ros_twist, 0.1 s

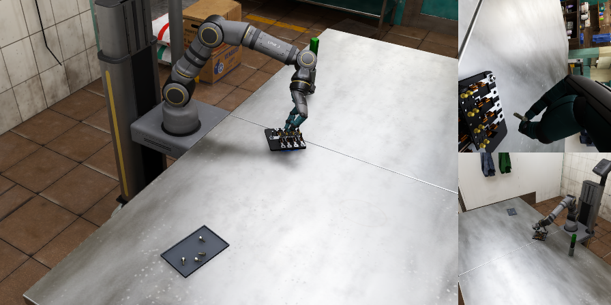R 501 -18 74, -34 -42 -84, 77 -64 1, 0, tips 13 29 104, 13 47 106, 6 37 60. Base. Camera 996 -1200 949, -41 68 -61, 85 52 1

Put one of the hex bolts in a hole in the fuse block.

twist: {linear: {x: -0.019, y: 0.060, z: 0.000}, angular: {x: -0.36, y: 0.19, z: 0.58}}
gripper: {position: 0.001}
thumb: {thumb_x: 0.000, thumb_y: 0.000, thumb_z: 0.000}
index: {index_x: 0.000, index_y: 0.000, index_z: 0.000}
middle: {middle_x: 0.000, middle_y: 0.000, middle_z: 0.000}
cmd_vel: {linear: {x: 0.000, y: 0.000}, angular: {z: 0.00}}
